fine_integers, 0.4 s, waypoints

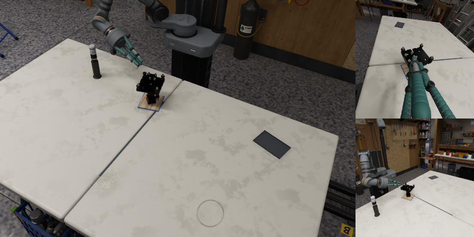R 457 -62 194, 23 89 -40, 68 15 72, 14. Base. Camera 1547 648 1098, -65 -29 -71, -44 90 4
45664,-6223,19389,-10924,-21942,-15696,1449,0,0,0

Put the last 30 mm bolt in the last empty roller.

45614,-4801,19914,-11418,-16198,-18303,12,4,22,1
